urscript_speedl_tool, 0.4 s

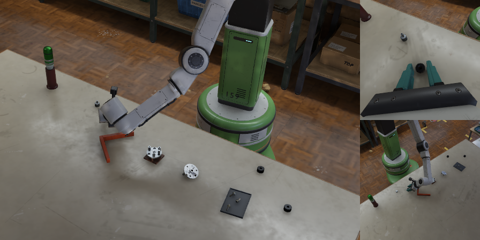R -209 1325 1635, -14 72 68, 98 0 21, 35. Base. Camera 1349, 3 63 78, 100 -5 0

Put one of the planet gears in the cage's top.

speedl(in_tool([-0.007, 0.001, 0.002, 0.02, -0.95, 0.01]), a=5)
rq_move(161)
set_base([0.000, 0.000, 0.000])
